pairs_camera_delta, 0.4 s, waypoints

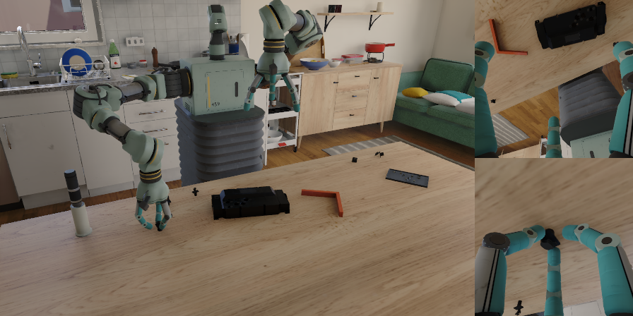R -244 195 1020, 0 91 41, -86 -21 47, 26, tips 0 -21 147, 18 10 147, -18 11 147. L 103 -164 1007, 1 91 41, -91 17 -37, 142, tips 0 82 147, 71 -41 147, -71 -41 147. Base. Camera 625, -1 -91 -41

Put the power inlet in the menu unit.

R: position x=+0 y=+0 z=+0 grip=-21 thumb thumb_x=+0 thumb_y=+10 thumb_z=-3 index index_x=-11 index_y=-6 index_z=-4 middle middle_x=+11 middle_y=-7 middle_z=-4 | L: position x=+0 y=+0 z=+0 | base forward=+0 left=+0 turn_left=+0.0
